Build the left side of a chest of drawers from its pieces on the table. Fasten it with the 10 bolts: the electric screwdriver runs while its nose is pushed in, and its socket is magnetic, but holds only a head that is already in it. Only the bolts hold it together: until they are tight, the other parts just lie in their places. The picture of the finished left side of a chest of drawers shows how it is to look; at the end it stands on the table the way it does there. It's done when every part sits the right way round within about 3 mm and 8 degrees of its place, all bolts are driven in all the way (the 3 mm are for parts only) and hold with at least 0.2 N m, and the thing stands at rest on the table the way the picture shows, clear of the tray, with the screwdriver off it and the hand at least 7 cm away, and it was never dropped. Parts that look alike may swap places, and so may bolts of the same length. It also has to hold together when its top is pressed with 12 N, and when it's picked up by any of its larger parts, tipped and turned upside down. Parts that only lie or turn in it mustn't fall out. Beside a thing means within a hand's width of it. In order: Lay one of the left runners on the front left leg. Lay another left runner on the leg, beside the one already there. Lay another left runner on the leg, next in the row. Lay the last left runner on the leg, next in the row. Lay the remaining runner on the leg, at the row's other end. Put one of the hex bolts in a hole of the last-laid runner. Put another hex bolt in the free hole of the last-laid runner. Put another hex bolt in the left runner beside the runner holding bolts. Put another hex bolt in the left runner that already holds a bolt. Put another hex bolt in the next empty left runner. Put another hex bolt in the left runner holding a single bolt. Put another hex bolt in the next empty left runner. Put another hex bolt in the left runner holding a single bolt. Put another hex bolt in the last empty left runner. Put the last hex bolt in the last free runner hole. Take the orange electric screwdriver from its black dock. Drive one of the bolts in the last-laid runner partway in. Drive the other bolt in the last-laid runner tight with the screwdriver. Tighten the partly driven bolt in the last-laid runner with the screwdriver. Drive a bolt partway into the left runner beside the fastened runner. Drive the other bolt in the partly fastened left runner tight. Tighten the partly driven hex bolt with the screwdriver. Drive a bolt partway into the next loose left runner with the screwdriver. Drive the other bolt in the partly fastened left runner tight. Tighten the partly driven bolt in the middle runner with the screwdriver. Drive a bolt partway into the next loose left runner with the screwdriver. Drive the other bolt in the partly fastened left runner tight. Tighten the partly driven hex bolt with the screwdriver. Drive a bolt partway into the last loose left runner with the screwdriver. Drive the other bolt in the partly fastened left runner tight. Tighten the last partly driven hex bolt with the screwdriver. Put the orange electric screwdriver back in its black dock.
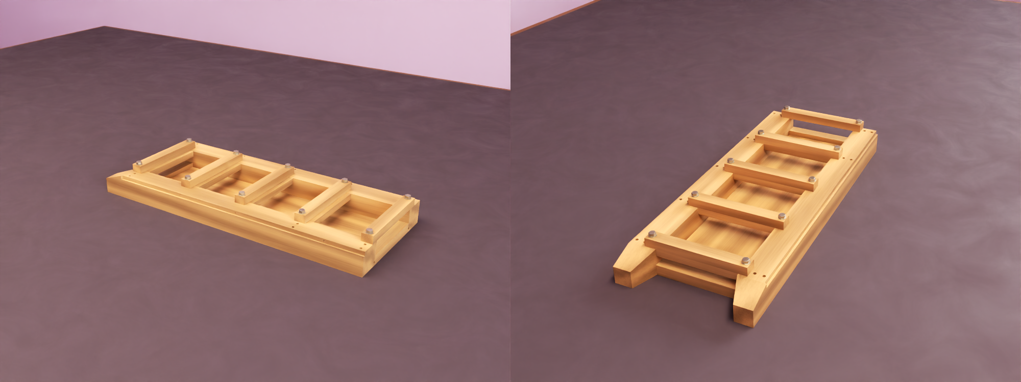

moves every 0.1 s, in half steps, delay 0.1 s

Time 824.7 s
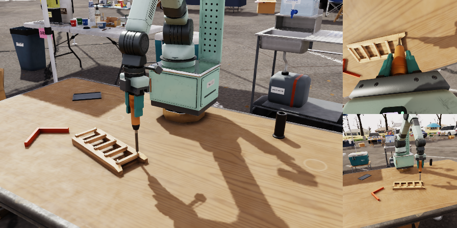C524 R471611494496600496569500428034e495491545

R498500502
R498502502
R496502500
R496500498
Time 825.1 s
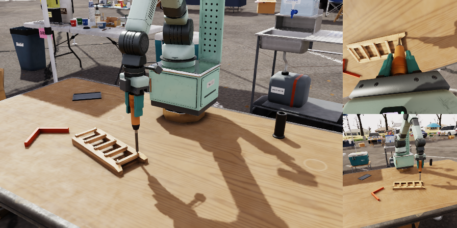C524 R471611494496600495569499428034e494491546

R498500496
R502500496
hold
R502502500
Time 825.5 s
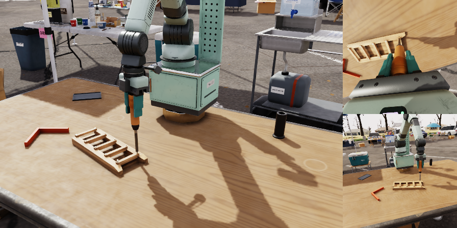C524 R471611494497600496569500428034e494491545

R502500502
R502500502
R502500502
R500500502
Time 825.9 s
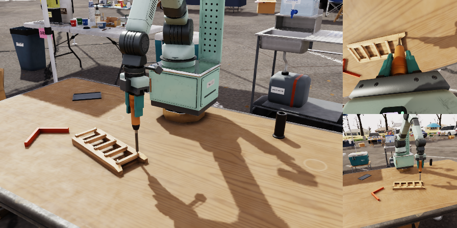C524 R471611494496600496569500428034e495491545

R498502502
R496500500
hold
R500500498
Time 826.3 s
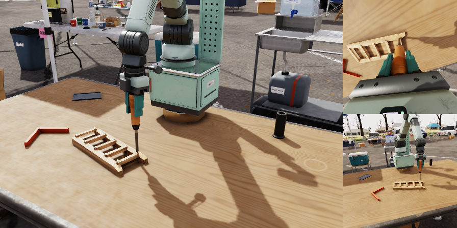C524 R471611494496600495569499428034e494491546

hold
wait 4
R500502500
R500504500
R500506500
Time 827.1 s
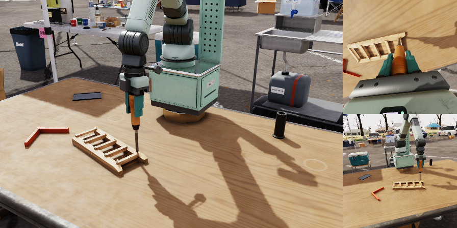C524 R471611494496600496569500428034e494491545

R500508500
hold
R500506500
R500508500
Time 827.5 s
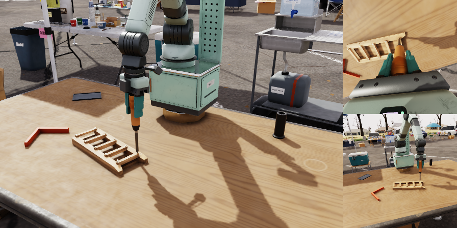C524 R471612494496600496569500428034e494491545

hold
hold
R500508500
hold
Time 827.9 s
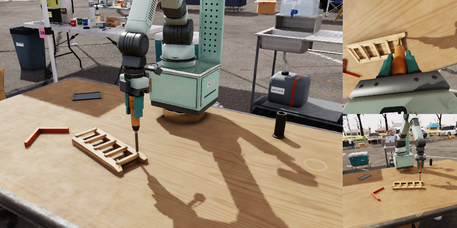C524 R471612494496600496569500428034e494491545

hold
R500508500
hold
R500508500
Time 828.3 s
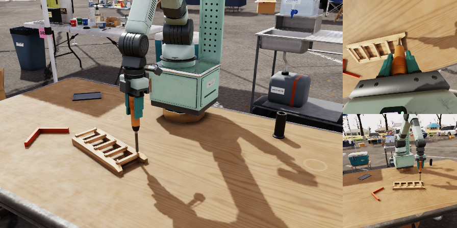C524 R471613494496600496569500428034e494491545

hold
R500508502
hold
R500510500
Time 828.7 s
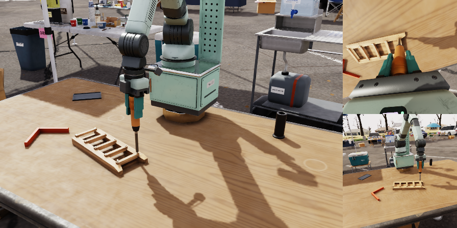C524 R471613494496600496569499428034e494492545

hold
R500508500
hold
hold
